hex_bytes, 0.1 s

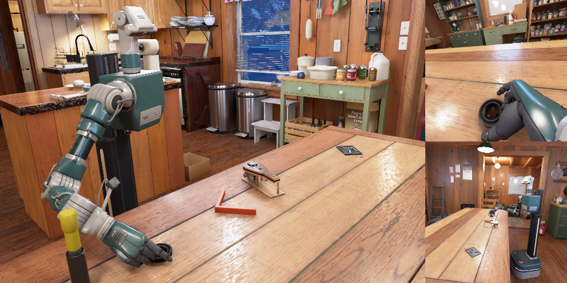R -167 535 770, 52 72 46, 66 -1 -75, 58, tips 15 -3 124, 15 96 125, 7 43 74, -10 40 66, -21 39 59. Base. Camera 558, -1 30 95, 100 4 0

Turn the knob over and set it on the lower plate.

7EB7F48118147F17FF662800800800800800800800800800800800800800800800800800800
